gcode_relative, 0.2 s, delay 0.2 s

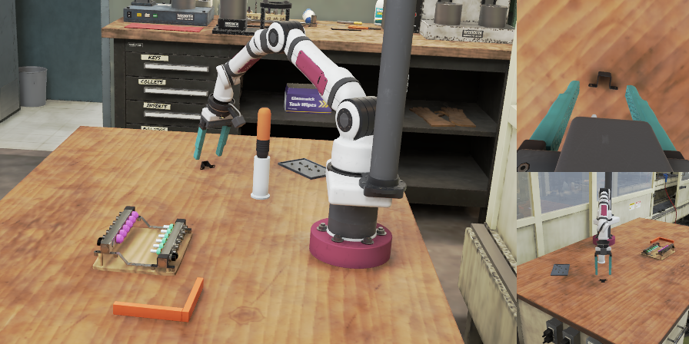R 355 -491 47, 21 -25 -94, -77 -63 0, 60. Camera 150 1472 652, 3 -95 -31, -100 -5 5

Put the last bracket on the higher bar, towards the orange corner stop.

G91 G1 X1.9 Y-1.3 Z-4.3 A0.0 B0.0 C-0.3 S33.3
